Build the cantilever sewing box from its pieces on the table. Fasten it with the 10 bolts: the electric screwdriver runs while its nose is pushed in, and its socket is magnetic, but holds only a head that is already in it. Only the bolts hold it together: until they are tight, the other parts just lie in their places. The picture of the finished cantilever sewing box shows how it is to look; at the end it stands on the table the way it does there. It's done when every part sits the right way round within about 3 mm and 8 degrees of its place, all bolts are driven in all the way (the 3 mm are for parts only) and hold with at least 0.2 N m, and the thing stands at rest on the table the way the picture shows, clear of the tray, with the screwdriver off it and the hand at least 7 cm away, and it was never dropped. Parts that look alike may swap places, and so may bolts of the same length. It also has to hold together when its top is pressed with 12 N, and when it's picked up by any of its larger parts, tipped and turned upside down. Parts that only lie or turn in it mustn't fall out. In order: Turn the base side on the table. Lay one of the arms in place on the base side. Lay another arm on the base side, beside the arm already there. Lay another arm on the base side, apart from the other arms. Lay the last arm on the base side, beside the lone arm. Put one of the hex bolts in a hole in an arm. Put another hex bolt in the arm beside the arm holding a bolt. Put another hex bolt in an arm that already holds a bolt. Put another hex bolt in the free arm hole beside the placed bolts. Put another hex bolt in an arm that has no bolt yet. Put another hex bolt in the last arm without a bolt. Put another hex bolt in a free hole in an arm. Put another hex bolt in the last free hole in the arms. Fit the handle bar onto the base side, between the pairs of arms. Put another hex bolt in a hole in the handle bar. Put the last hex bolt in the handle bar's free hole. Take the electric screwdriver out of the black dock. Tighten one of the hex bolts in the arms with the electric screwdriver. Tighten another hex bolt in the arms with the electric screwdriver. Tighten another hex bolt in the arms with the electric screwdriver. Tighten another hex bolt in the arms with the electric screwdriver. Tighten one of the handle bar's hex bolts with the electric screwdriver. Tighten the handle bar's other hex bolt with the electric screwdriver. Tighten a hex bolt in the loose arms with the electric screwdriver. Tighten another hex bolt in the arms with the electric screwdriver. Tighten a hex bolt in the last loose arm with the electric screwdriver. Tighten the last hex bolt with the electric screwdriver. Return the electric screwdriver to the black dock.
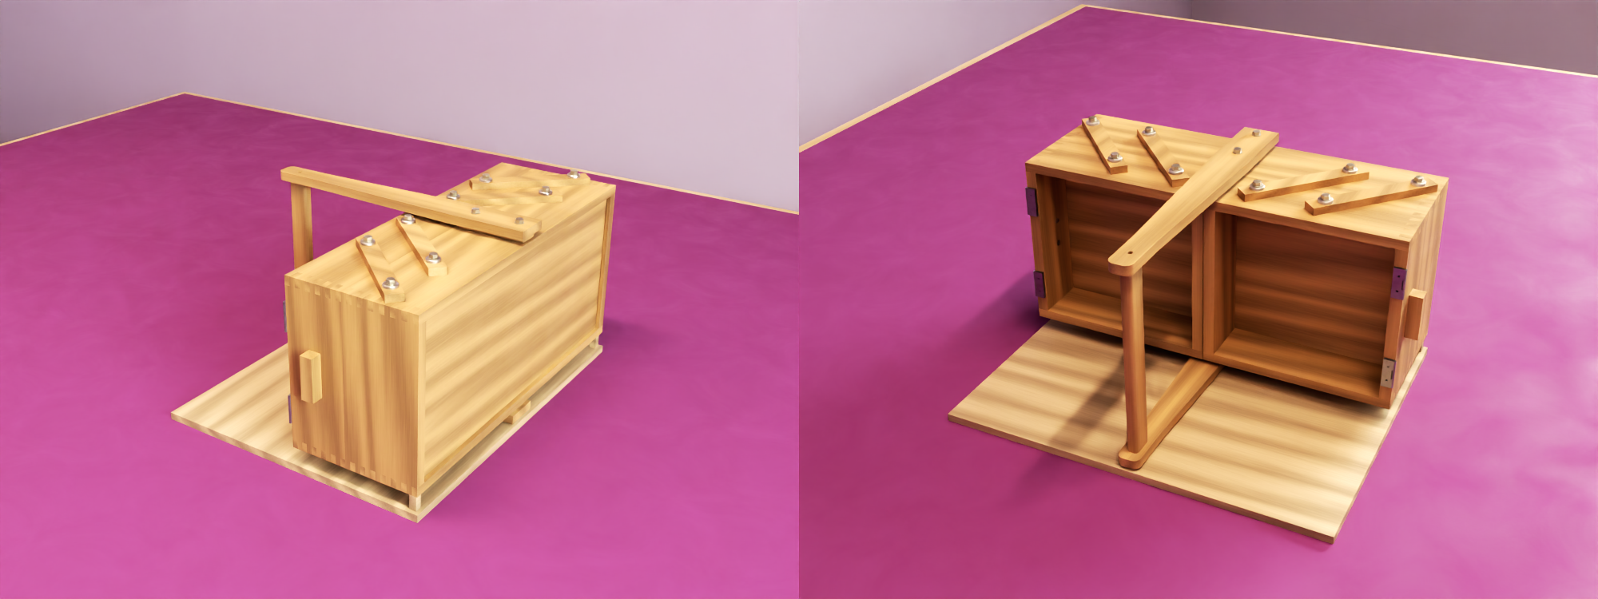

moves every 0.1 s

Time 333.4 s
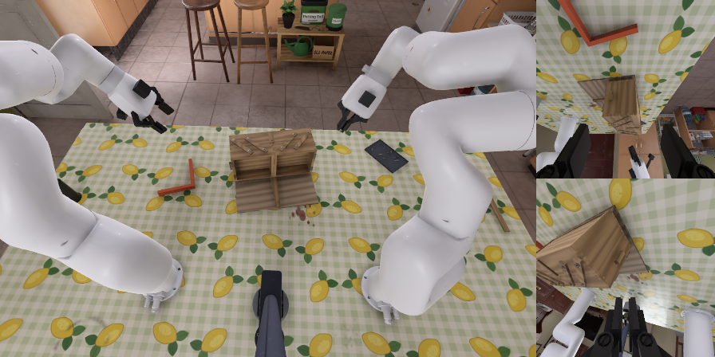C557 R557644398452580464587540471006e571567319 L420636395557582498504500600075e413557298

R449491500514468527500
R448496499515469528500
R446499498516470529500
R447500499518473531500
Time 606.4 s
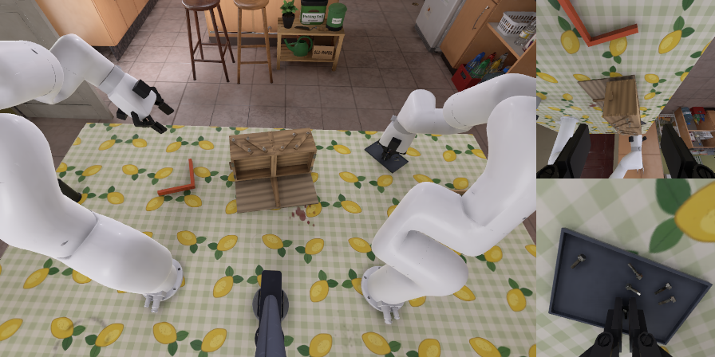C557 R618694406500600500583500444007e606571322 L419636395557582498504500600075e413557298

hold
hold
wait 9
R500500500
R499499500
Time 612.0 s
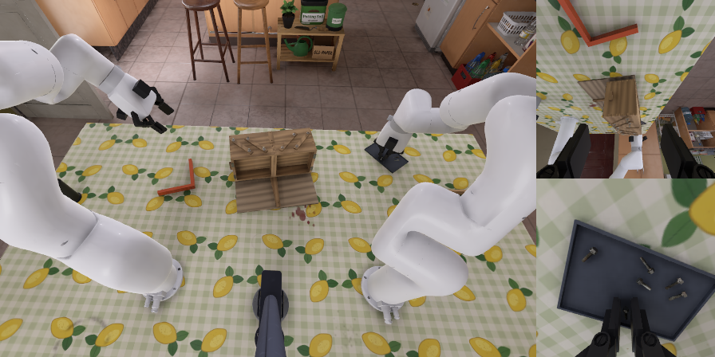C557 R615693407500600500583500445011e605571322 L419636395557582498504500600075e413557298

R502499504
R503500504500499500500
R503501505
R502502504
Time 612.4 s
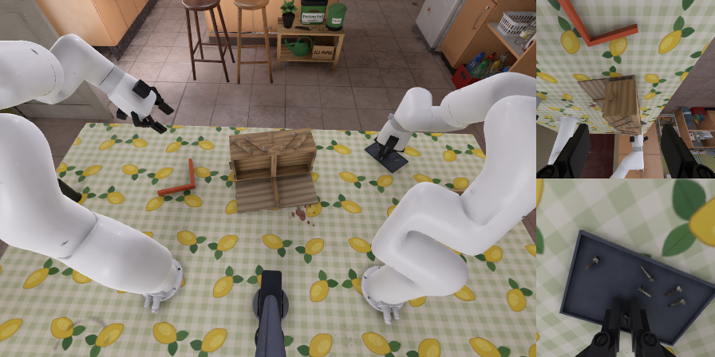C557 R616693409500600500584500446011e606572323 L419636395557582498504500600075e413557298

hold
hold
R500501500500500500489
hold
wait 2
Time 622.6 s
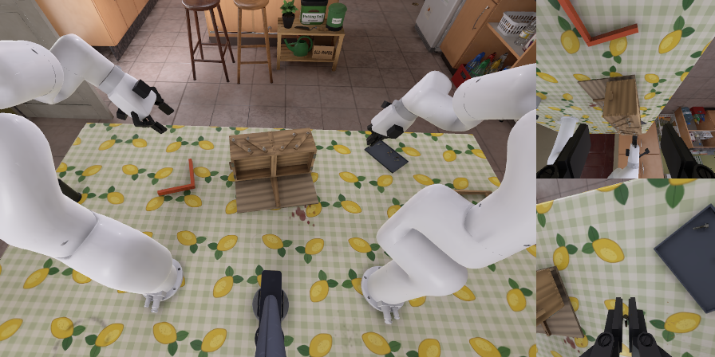C557 R591668404467594511594534493006e599561306 L419636395557582498504500600075e413557298

R456469489514478515500
R457468489515479515500
R457469490516479514500
R458471491518480514500
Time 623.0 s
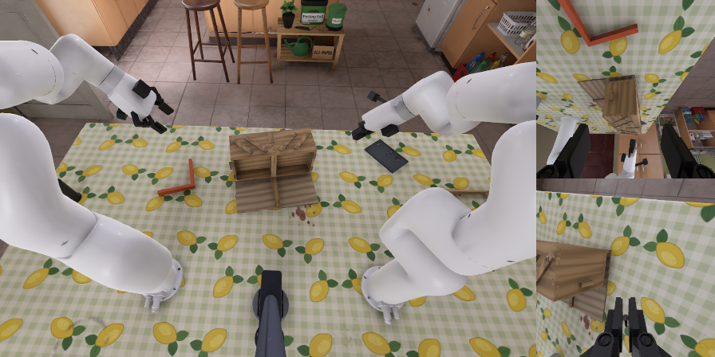C557 R576656400448584517584548525006e586557297 L419636395557582498504500600075e413557298

R456473491519481514500
R455475490520482514500e471500485
R452477489522483513500
R450481489523484513500
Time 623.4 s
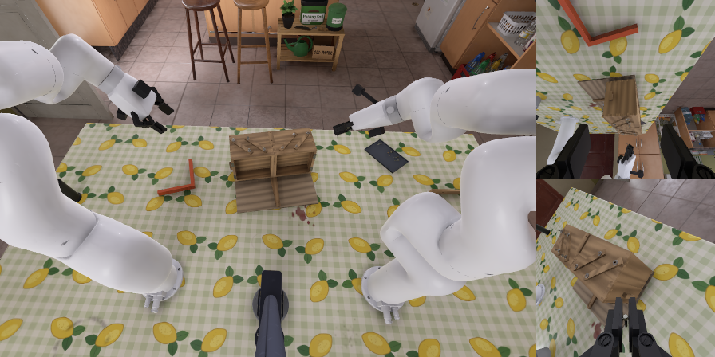C557 R554645395427565523562548562006e574557290 L419636395557582498504500600075e413557298

R449486489524486513500
R447490489525487512500
R446494488525488512500
R450497489525490512500
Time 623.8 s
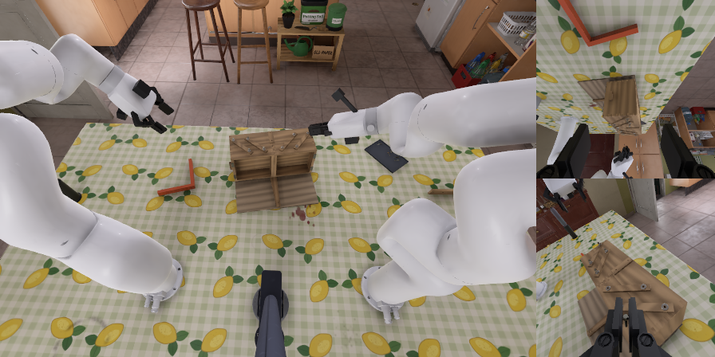C557 R533641390414543527542530586006e570558286 L419636395557582498504500600075e413557298

R452501489525491511500
R455505489524493510500
R465511492520496508500
R474516494516497507500
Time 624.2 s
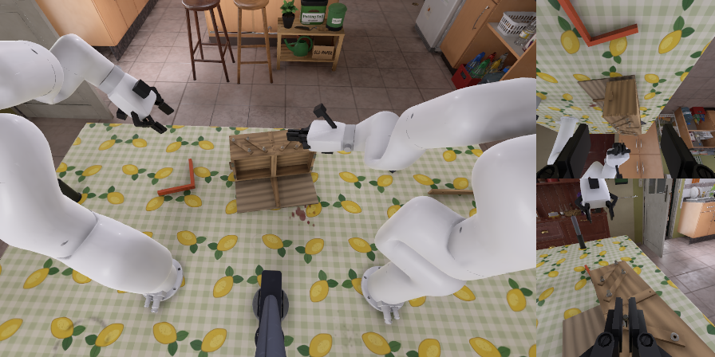C557 R516644387407522529531506595006e576557291 L419636395557582498504500600075e413557298

R484516497510498504500
R492512499505499502500
R496506500
R499504500
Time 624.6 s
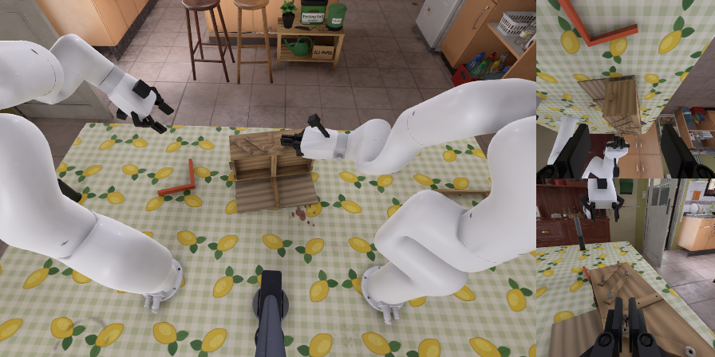C557 R513648386406517529529500596006e585558300 L419636395557582498504500600075e413557298

hold
hold
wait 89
R500501500
R500503500
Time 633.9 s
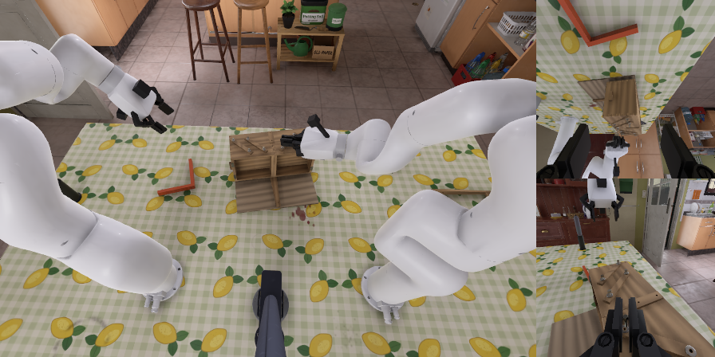C557 R513649386406517529529500596006e586558301 L419636395557582498504500600075e413557298

R500504500
R500503499
hold
R500501499
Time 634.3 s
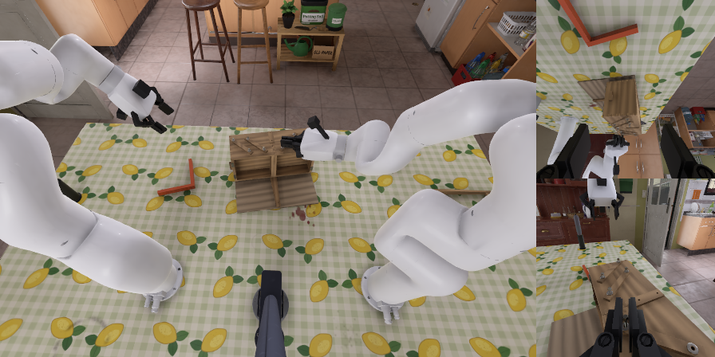C557 R513650386406517529529500596006e587559302 L419636395557582498504500600075e413557298

R499501500
R499502500
hold
hold
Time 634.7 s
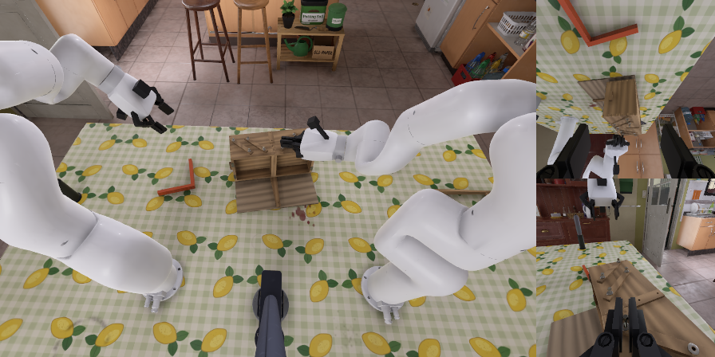C557 R513650386406517529529500596006e587559303 L419636395557582498504500600075e413557298

R500503499e505501502
R500504499
R500505499
R500500500
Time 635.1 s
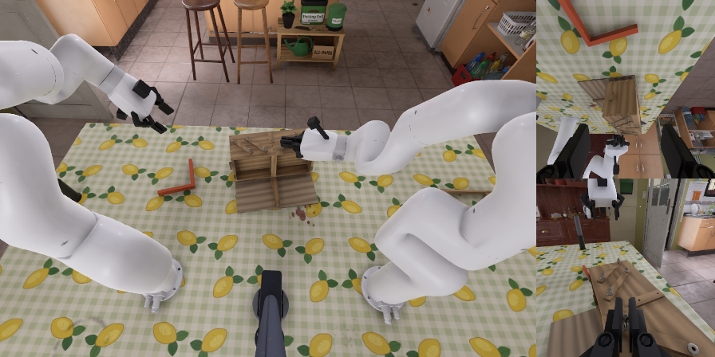C557 R513650386406516529529500596006e589559303 L419636395557582498504500600075e413557298

hold
hold
hold
hold
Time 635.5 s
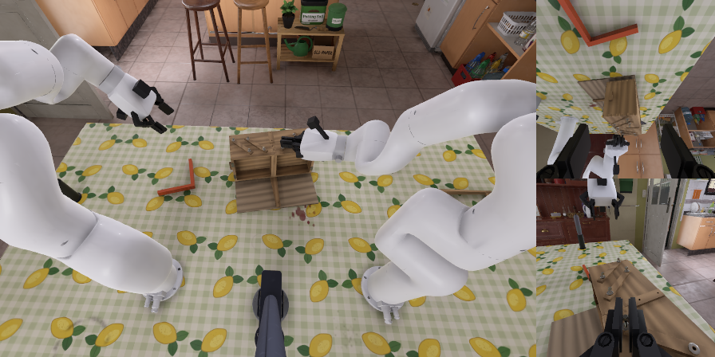C557 R513650386406517529529500596006e588559303 L419636395557582498504500600075e413557298

hold
hold
hold
hold
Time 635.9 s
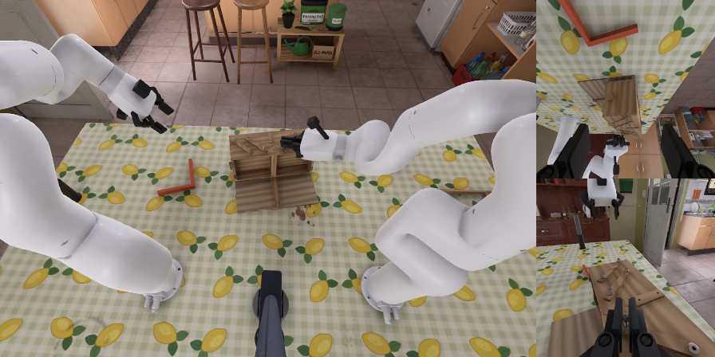C557 R513650386406517529529500596006e588559303 L419636395557582498504500600075e413557298

hold
hold
hold
hold
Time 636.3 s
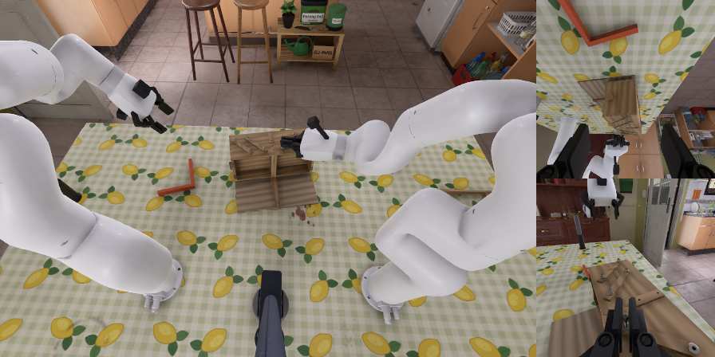C557 R513650386406517529529500596006e588559303 L419636395557582498504500600075e413557298

R500499501
R500499500
R500499499
R500501498
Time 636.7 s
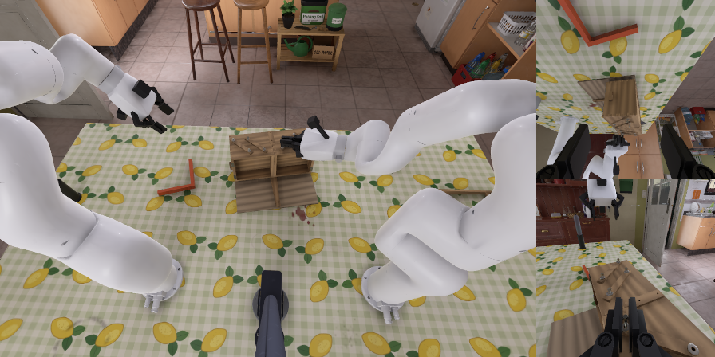C557 R513650386406517529529500596006e587559302 L419636395557582498504500600075e413557298

hold
R500502499
hold
R500502500
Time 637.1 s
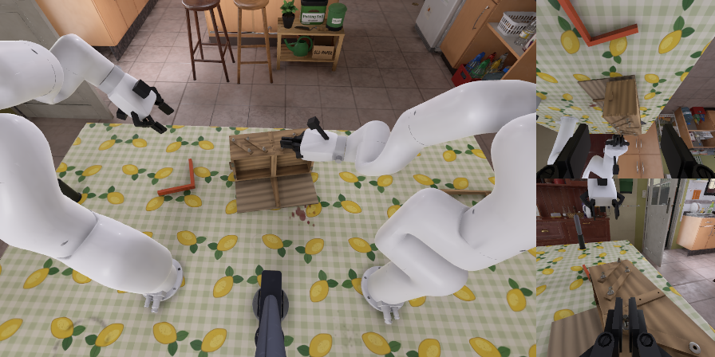C557 R513651386406517529530500596006e588559303 L419636395557582498504500600075e413557298

hold
R500502500
R500502500
R500502500
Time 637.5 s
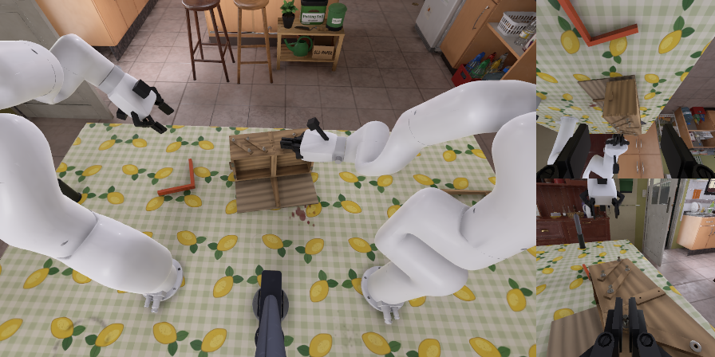C557 R513651386406517529529500596006e589559304 L419636395557582498504500600075e413557298

hold
hold
hold
hold
hold
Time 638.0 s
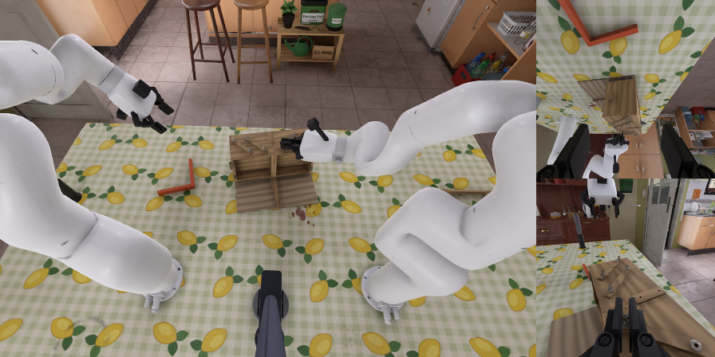C557 R513652386406517529529500596006e589559304 L419636395557582498504500600075e413557298

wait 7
R500500500500500500514
R500500500500500500506
hold
hold
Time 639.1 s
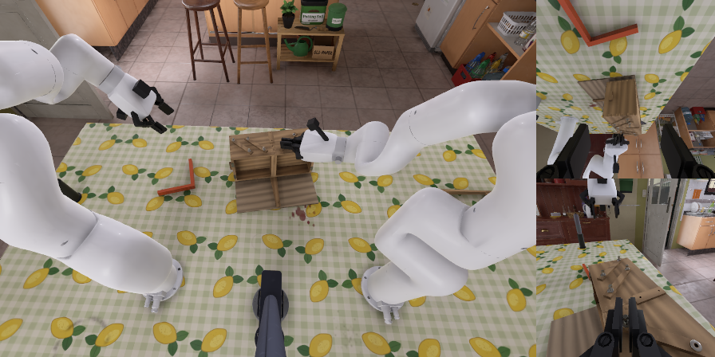C557 R513652386406517529529500596006e589559304 L419636395557582498504500600075e413557298

hold
hold
hold
hold
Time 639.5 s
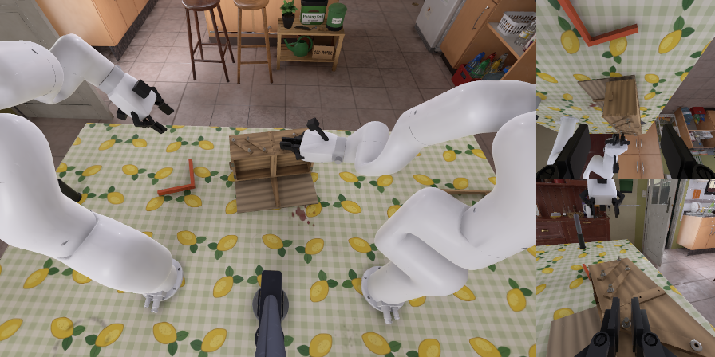C557 R513652386406517529529500596012e589559304 L419636395557582498504500600075e413557298

hold
hold
hold
hold
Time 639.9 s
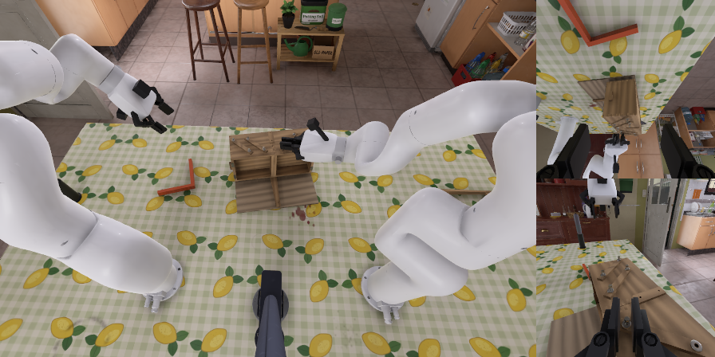C557 R513652386406517529529500596012e589559304 L419636395557582498504500600075e413557298

hold
hold
hold
hold
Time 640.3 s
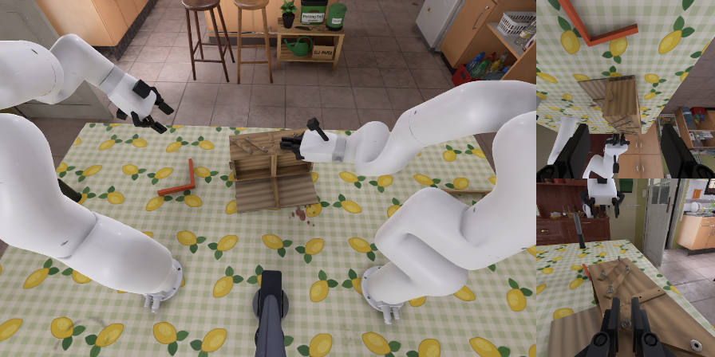C557 R513652386406517529529500596012e589559304 L419636395557582498504500600075e413557298

hold
hold
hold
hold
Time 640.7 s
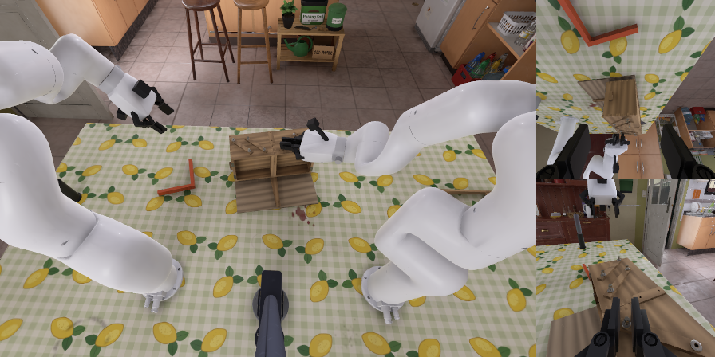C557 R513652386406517529529500596012e589559304 L419636395557582498504500600075e413557298

hold
hold
hold
hold
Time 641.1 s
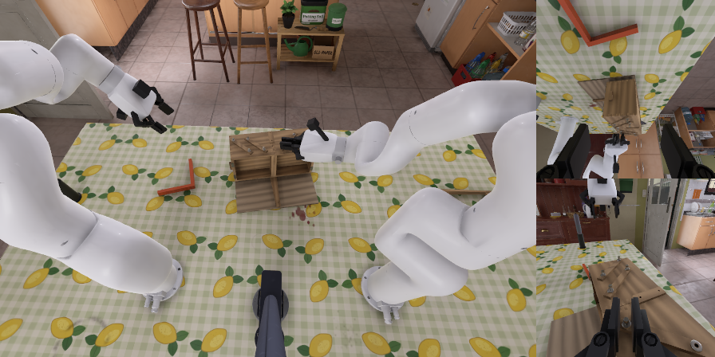C557 R513652386406517529529500596012e589559304 L419636395557582498504500600075e413557298

hold
hold
hold
hold
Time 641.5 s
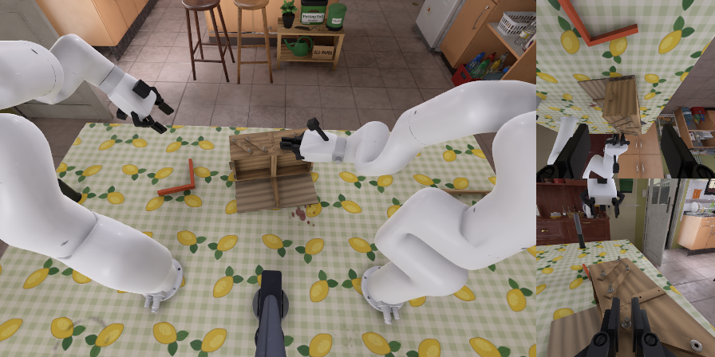C557 R513652386406517529529500596012e589559304 L419636395557582498504500600075e413557298

hold
hold
hold
hold
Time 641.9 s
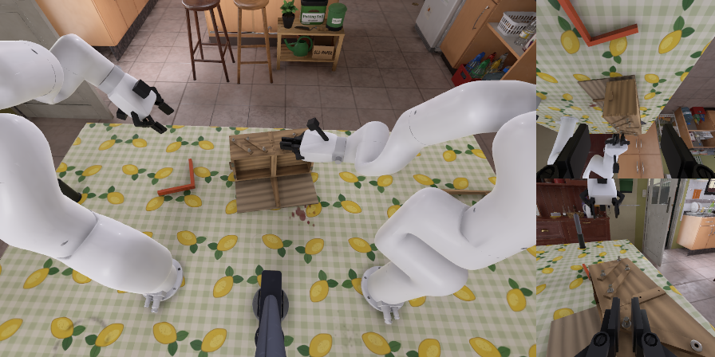C557 R513652386406517529529500596012e589559304 L419636395557582498504500600075e413557298

hold
hold
hold
hold
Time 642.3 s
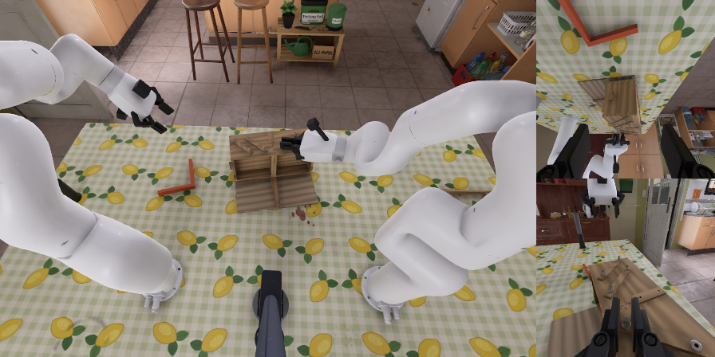C557 R513652386406517529529500596012e589559304 L419636395557582498504500600075e413557298

hold
hold
hold
hold
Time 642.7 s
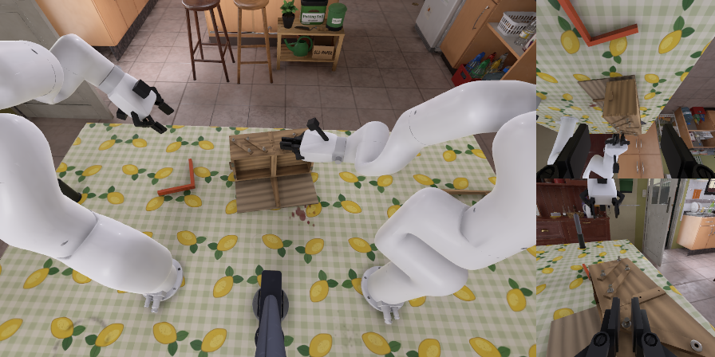C557 R513652386406517529529500596012e589559304 L419636395557582498504500600075e413557298

hold
hold
hold
hold
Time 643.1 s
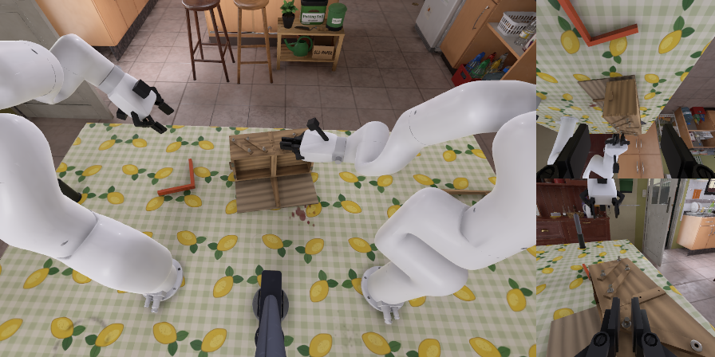C557 R513652386406517529529500596012e589559304 L419636395557582498504500600075e413557298

hold
hold
hold
hold
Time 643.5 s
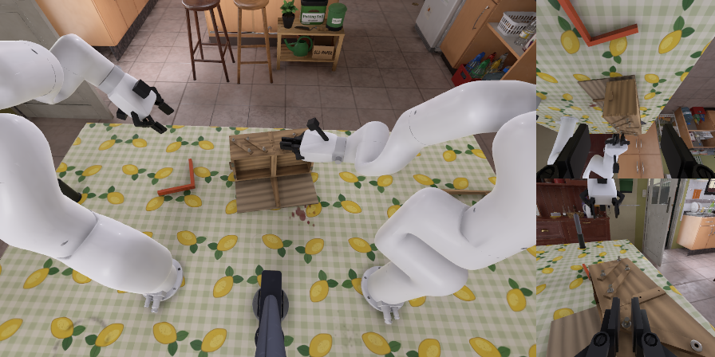C557 R513652386406517529529500596012e589559304 L419636395557582498504500600075e413557298

hold
hold
hold
hold
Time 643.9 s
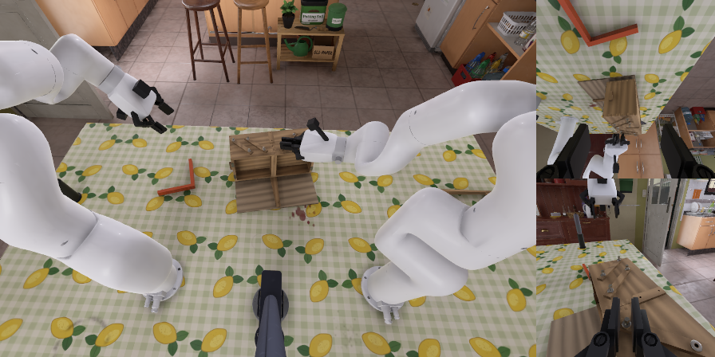C557 R513652386406517529529500596012e589559304 L419636395557582498504500600075e413557298

hold
hold
hold
hold
